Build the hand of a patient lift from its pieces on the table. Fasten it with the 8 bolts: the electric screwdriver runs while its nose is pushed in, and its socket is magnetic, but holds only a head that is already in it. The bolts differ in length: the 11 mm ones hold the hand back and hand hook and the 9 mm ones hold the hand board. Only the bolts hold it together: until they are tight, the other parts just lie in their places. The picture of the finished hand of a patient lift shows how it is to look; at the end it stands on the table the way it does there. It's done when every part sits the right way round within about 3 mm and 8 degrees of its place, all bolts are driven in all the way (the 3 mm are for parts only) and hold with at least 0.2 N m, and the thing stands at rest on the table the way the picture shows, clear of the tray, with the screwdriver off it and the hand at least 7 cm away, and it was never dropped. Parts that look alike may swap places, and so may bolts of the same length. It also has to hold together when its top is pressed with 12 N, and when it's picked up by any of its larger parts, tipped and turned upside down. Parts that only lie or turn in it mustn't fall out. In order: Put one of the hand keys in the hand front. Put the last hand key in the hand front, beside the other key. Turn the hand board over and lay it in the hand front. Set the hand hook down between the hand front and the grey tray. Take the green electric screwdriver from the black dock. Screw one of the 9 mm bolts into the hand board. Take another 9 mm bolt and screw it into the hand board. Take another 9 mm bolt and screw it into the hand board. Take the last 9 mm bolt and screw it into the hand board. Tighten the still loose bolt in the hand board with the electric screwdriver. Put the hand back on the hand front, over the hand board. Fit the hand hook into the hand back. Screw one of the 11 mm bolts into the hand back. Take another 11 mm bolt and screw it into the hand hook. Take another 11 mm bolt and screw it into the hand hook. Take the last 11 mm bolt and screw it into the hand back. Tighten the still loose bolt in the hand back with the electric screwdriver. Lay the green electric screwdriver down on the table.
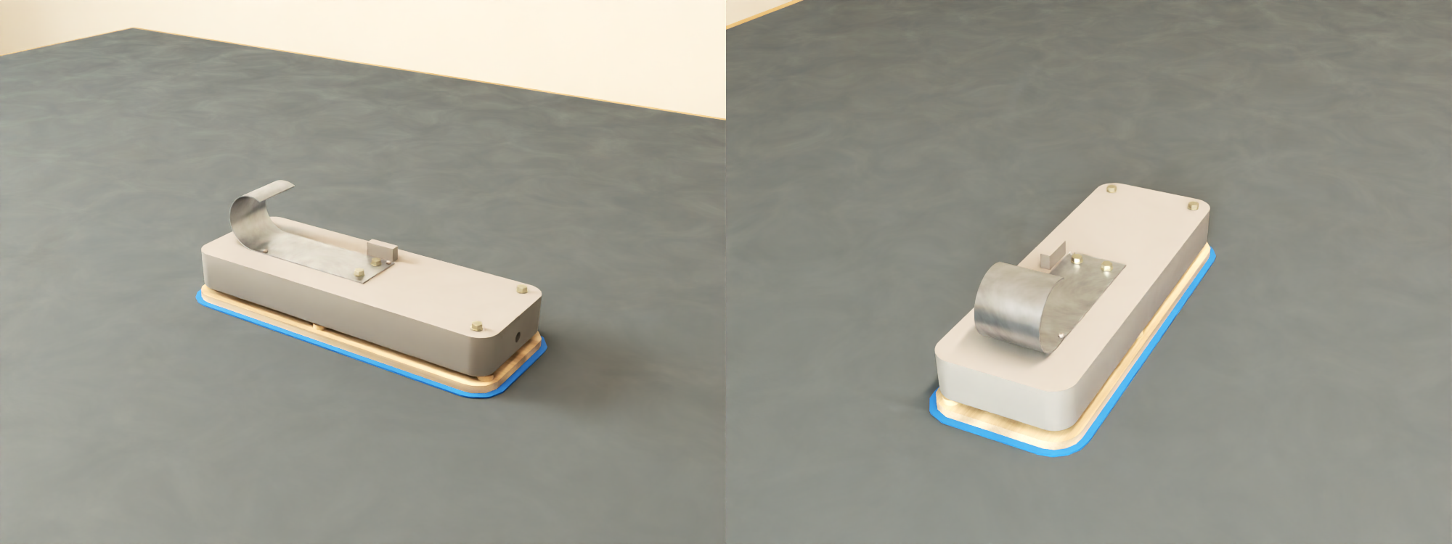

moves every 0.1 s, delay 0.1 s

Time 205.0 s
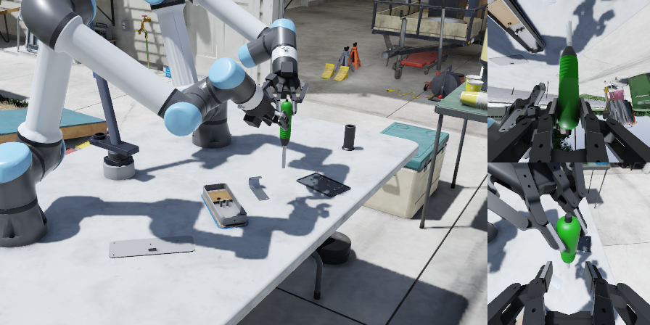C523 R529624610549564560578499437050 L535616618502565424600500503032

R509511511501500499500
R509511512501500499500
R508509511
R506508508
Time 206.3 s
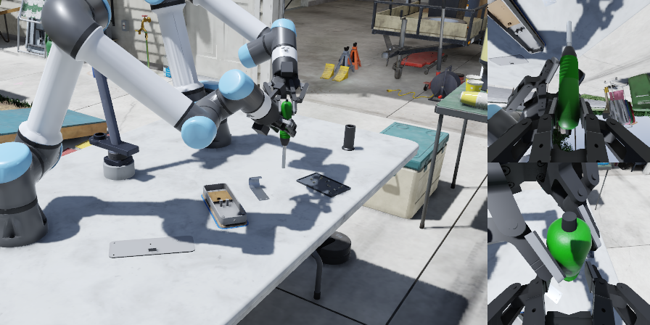C523 R534632617549563560578500437045 L535616618502564424600500503032

R500500500500500500490
R500500500500500500490
R500500500500500500490
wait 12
L500500500500500500516
hold
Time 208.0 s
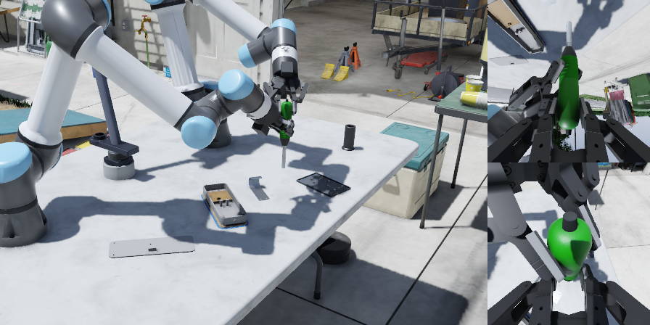C523 R534631617549563560578499437032 L535616618502565424600500502032

hold
hold
hold
R500499500 L500498502
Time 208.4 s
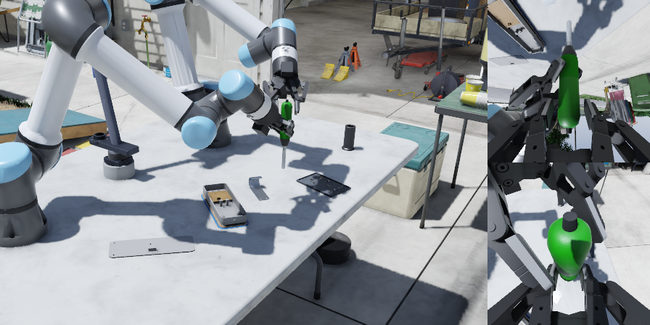C523 R534632617549563560578500437032 L535616618502565424600500502048

L500496505
L500493508
L500490512
L500487516
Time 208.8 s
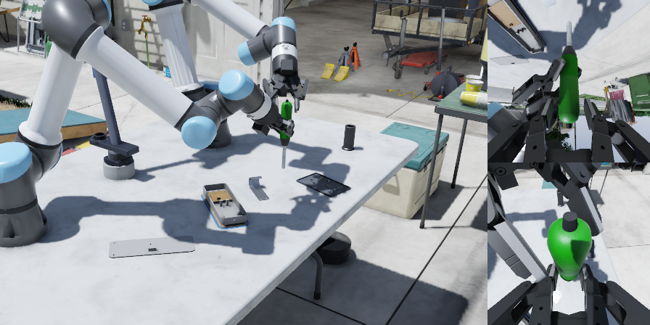C523 R534632618549563560578500437032 L535615620502564424600500503048

L499485517
L500486516
L500488514
L500492510
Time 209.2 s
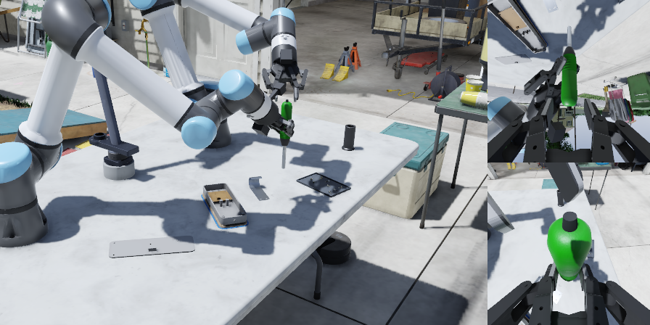C523 R534632617549563560578499437032 L535609627502564423600500503048

L500494507
hold
hold
hold
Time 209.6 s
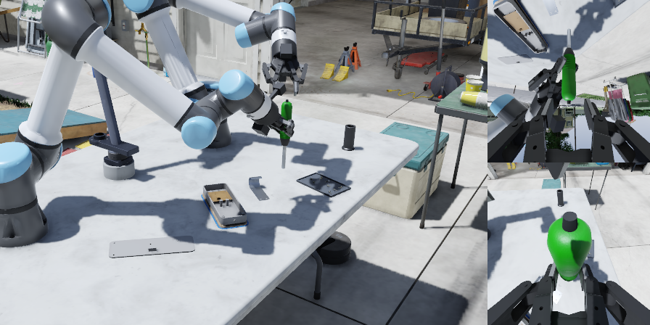C523 R534632618549563560578499437032 L534606630502564423600500503048

hold
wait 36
R499499500500501500500 L501501500500501500538
R498498499500503500500 L502504501502502499500
R497497498500505500500 L505509501504503498500
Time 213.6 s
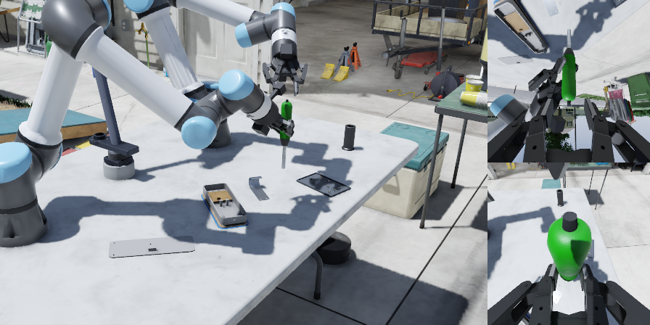C523 R534632617550563560577500437032 L535606630501565424600500502058

R495497497500509500500 L507515501507505497500
R492496496500512500500 L510522501510507496500
R491495495500515500500 L512526502512509494500
R490494494500517500500 L514530502514510494500
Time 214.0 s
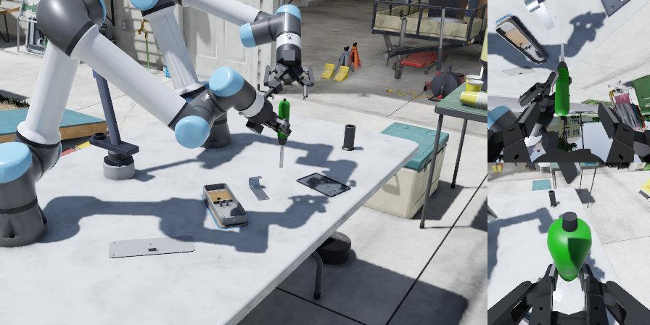C523 R532630616557563554569500427032 L538613631499572430600496494086

R489493494500518500500 L514530502515509494500
R489494494500518501500 L513530502514509493500
R489494495499518501500 L512530502514510493500
R488494495499518500500 L511531502515510493500
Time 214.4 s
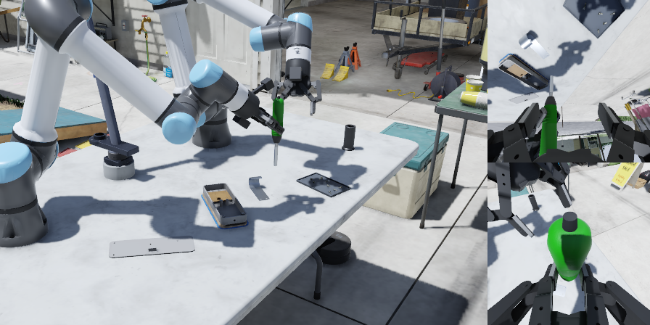C523 R527628613569563537547501412032 L544626632497585447597490477086

R488495494499518500500 L512531501514510493500
R489496493500518500500 L512531502514510493500
R488496494500518501500 L512531502514509493500
R488496494499518501500 L511530502514509493500
